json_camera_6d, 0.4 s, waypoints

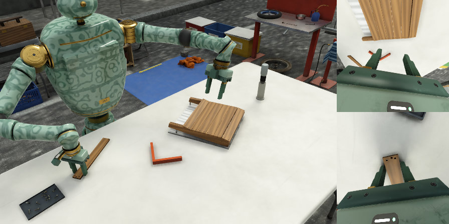R -385 259 1213, 6 82 58, -95 -13 28, 42. L 201 -82 1236, -16 90 41, 69 40 -60, 60. Base. Camera 893, -6 -82 -57
{"right": {"position": [-0.385, 0.259, 1.213], "rotation": [-0.307, 0.562, -0.768, -0.950, -0.134, 0.282], "gripper": 0.042}, "left": {"position": [0.201, -0.082, 1.236], "rotation": [0.704, -0.189, 0.685, 0.692, 0.398, -0.602], "gripper": 0.060}, "base": [0.000, 0.000, 0.000]}

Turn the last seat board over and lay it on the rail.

{"right": {"position": [-0.385, 0.259, 1.213], "rotation": [-0.312, 0.562, -0.766, -0.948, -0.133, 0.288], "gripper": 0.029}, "left": {"position": [0.108, -0.058, 1.223], "rotation": [0.818, 0.364, 0.445, 0.343, 0.312, -0.886], "gripper": 0.060}, "base": [0.000, 0.000, -0.001]}
